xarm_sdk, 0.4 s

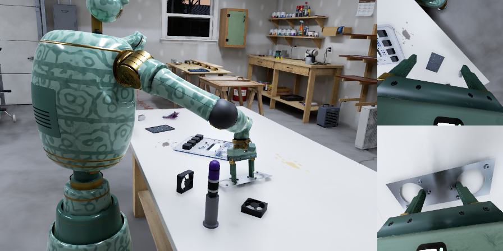R 399 -471 17, -6 -18 -98, -95 32 0, 75. L 465 242 293, 0 0 -100, 0 100 0, 110. Base. Camera -607 -1062 557, 72 63 -28, 67 -74 4
right.set_servo_cartesian([398.7, -471.0, 16.8, 180.0, -11.2, -108.7])
right.set_gripper_position(578)
left.set_servo_cartesian([464.8, 242.0, 293.3, -180.0, -0.1, -179.9])
left.set_gripper_position(850)
base.move(0.0, 0.0, 0.0)

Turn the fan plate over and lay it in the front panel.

right.set_servo_cartesian([398.9, -470.7, 33.0, 180.0, -11.2, -108.7])
right.set_gripper_position(501)
left.set_servo_cartesian([465.0, 242.0, 293.2, -180.0, -0.1, -179.9])
base.move(0.3, 0.1, 0.0)
